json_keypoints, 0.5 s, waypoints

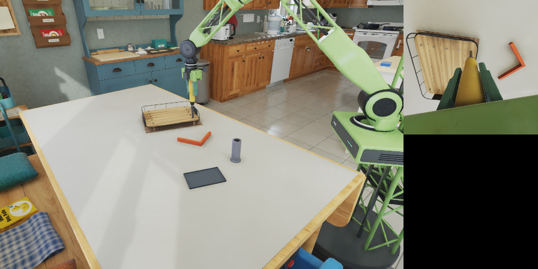R 905 -139 175, -1 -1 -100, -77 63 0, 34. Base. Camera 638 1105 600, 15 -87 -47, -99 -17 -1
{"arm": {"points": [905.9, -137.2, 295.5, 925.8, -156.0, 175.5, 883.8, -121.5, 175.5]}, "base": [0.0, 0.0, 0.000]}

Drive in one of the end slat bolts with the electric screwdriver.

{"arm": {"points": [905.5, -137.4, 289.9, 913.8, -145.0, 170.0, 898.0, -132.1, 169.8]}, "base": [0.1, -0.1, 0.000]}
